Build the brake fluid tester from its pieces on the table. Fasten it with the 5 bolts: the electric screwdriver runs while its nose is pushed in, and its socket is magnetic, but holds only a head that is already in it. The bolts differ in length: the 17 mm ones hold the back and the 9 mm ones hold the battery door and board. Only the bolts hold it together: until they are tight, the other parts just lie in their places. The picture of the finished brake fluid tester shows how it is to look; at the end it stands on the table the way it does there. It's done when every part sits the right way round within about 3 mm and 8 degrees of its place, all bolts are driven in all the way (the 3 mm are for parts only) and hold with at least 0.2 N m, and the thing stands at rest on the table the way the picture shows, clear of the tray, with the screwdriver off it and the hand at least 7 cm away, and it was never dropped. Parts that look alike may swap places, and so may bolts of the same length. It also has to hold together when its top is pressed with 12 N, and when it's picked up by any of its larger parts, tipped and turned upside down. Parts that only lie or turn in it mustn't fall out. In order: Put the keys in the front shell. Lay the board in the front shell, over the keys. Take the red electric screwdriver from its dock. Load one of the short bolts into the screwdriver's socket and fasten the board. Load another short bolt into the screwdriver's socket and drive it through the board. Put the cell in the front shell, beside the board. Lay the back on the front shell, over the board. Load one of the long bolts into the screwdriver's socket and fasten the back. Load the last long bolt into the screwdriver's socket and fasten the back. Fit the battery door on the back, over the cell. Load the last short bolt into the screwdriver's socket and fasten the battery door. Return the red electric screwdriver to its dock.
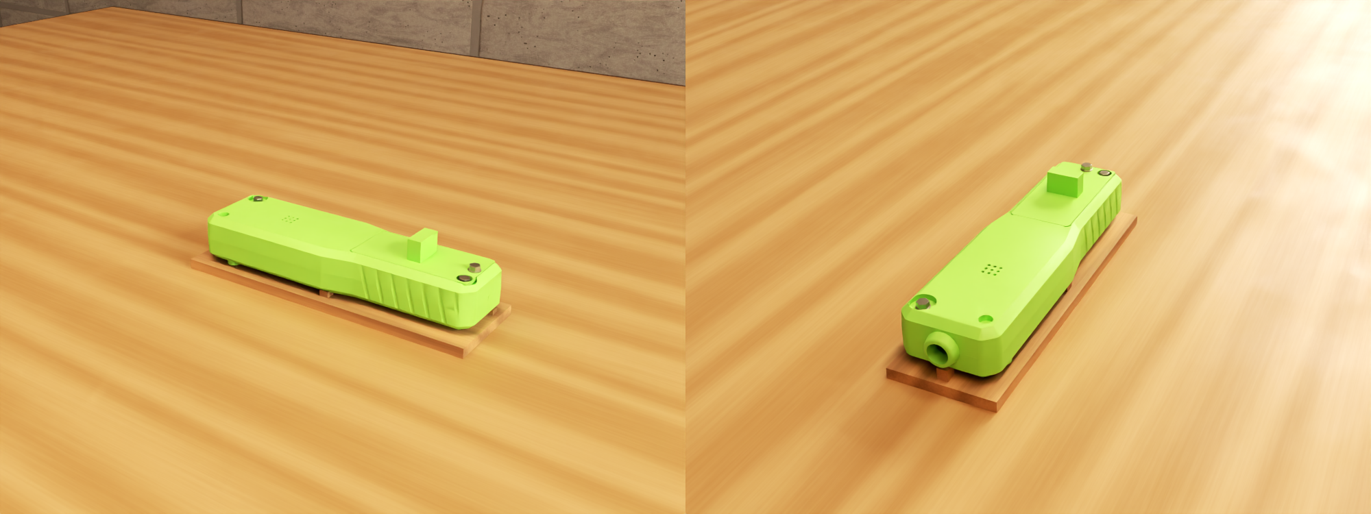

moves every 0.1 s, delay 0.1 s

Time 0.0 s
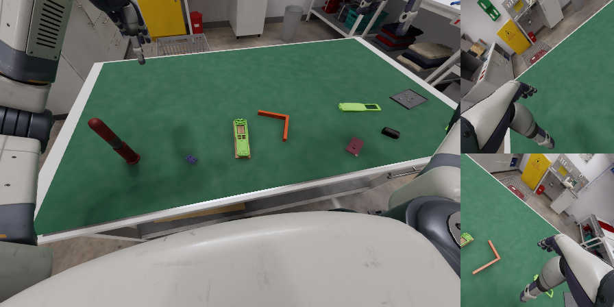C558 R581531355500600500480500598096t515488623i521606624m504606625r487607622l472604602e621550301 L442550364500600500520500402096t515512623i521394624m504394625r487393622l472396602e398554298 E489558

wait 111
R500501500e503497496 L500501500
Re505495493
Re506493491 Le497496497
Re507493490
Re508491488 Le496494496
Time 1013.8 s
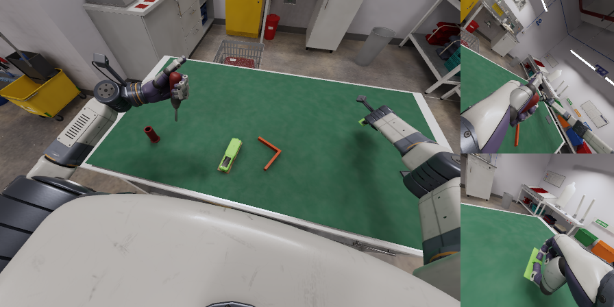C560 R664642382517593533582468548000t518538606i519557607m507545565r490542558l479541552e613578279 L472572343591500459459501409000t565404578i521463580m505469569r489471567l471456575e379595272 E515560

R461494529501483496500
R460494528501483496500
R459493527502483496500
R460493524502483496500e491496509
R458493523502482496500
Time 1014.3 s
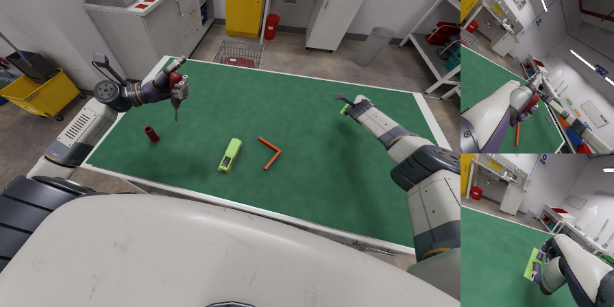C560 R643639397513591540562461569000t518538606i519557607m507545565r490542558l479541552e608578283 L472572343591500459459501409000t565404578i521463580m505469569r489471567l471456575e379595272 E515560

R457493521502483495500
R455494520502483495500
R454494518502482496500
R453495516501482496500
R453495514501482496500
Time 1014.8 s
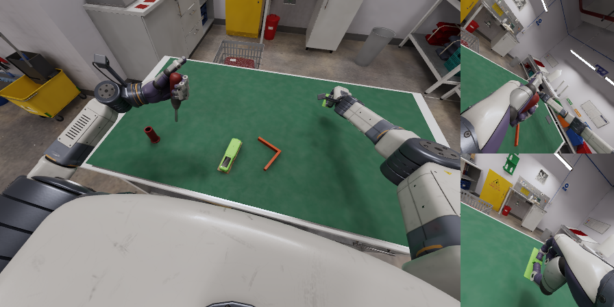C560 R620636407507589546534455583000t518538606i519557607m507545565r490542558l479541552e603577288 L472573343591500459459501409000t565404578i521463580m505469569r489471567l471456575e379595272 E515560

R452495513502483495500
R452495510502483495500
R455497506501484496500
R474497503501490498500
R490499501
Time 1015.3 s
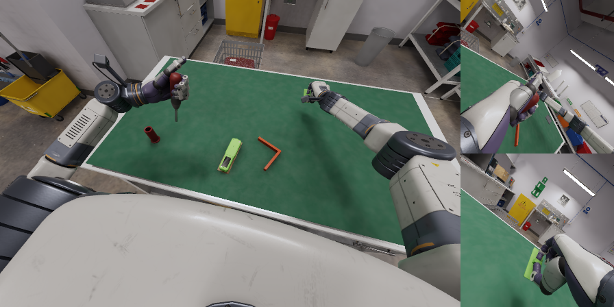C560 R596634413500587548505452587000t518538606i519556607m507545565r490542558l479541552e599575291 L472573343591500459459501409000t565404578i521463580m505469569r489471567l471456575e379595272 E515560

hold
hold
hold
hold
R488499501500495499500i500497499
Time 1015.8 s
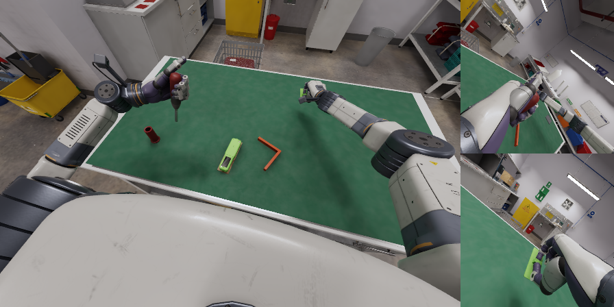C560 R595634413500587549504451587000t518538606i519556607m507545565r490542558l479541552e599575291 L472573343591500459459501409000t565404578i521463580m505469569r489471567l471456575e379595272 E515560

R469498503501488497500
R455497503502483496500
R451497501501482495500t500504498
R451497499501482495500
R453497498501482495500
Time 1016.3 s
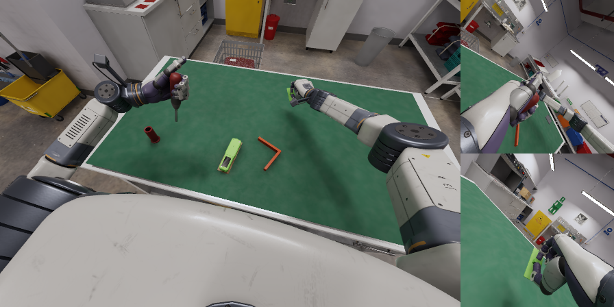C560 R574633414493587550477450584000t518538606i519557608m507545565r490542558l479541552e595572295 L472573343591500459459501409000t565404578i521463580m505469569r489471567l471456575e379595272 E515560

R453499495502481495500
R455498494502482495500
R455500491501482495500e490498505
R456499490501482496500
R457501487501481496500i501496498
